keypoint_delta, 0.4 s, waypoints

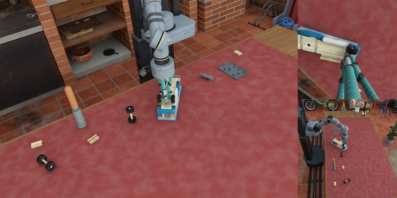R -21 807 994, 0 100 0, 76 0 -66, 14. Base. Camera 906, -8 63 77, 99 13 0

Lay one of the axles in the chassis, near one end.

R501508499503499497495500503
